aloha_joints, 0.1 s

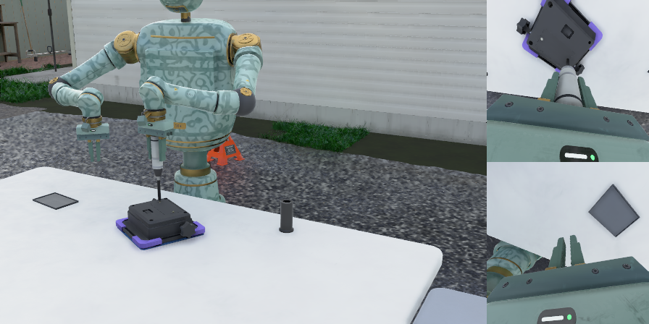R joints 43 53 -61 122 96 -113 67, 353 -240 162, 0 0 -100, 50 -86 0, 11. L joints 65 17 -63 86 106 -129 90, 492 77 233, 1 0 -100, -26 -97 0, 34. Torso joints 406. Base. Camera 2069 875 742, -91 -29 -29, -30 95 -1
[1.136, 0.293, -1.104, 1.498, 1.851, -2.255, 1.573, 0.31, 0.749, 0.928, -1.060, 2.123, 1.668, -1.976, 1.171, 0.10, 0.406, 0.000, 0.000, 0.000]

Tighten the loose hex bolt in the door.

[1.125, 0.291, -1.104, 1.497, 1.833, -2.245, 1.564, 0.00, 0.749, 0.928, -1.059, 2.123, 1.668, -1.976, 1.170, 0.10, 0.406, 0.000, 0.000, 0.000]
